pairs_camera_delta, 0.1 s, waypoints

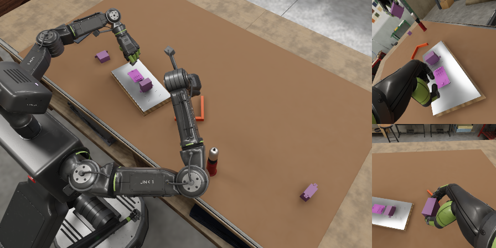R -19 -138 1080, -40 15 90, 87 -25 43, 47, tips 16 14 124, 24 76 125, 6 76 125, -10 43 56, -21 42 51. L -269 -296 1408, 4 57 82, -62 -63 47, 5, tips 17 -33 106, 18 -62 108, 6 -44 74, -10 -40 66, -21 -39 60. Base. Camera 1863, 0 -54 -84

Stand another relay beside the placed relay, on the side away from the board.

R: position x=-57 y=-40 z=+62 rotation rx=+11.7 ry=-2.8 rz=-1.7 grip=-14 thumb thumb_x=+1 thumb_y=+13 thumb_z=-2 index index_x=-1 index_y=-6 index_z=-1 middle middle_x=+0 middle_y=-7 middle_z=-2 ring ring_x=+0 ring_y=+0 ring_z=+0 little little_x=+0 little_y=+0 little_z=+0 | L: position x=+0 y=+0 z=+0 rotation rx=-0.5 ry=-0.2 rz=-0.4 grip=+1 thumb thumb_x=+0 thumb_y=-1 thumb_z=+0 index index_x=+0 index_y=+1 index_z=+0 middle middle_x=+0 middle_y=+0 middle_z=+0 ring ring_x=+0 ring_y=+0 ring_z=-1 little little_x=+0 little_y=+0 little_z=-1 | base forward=+0 left=+0 turn_left=+0.1
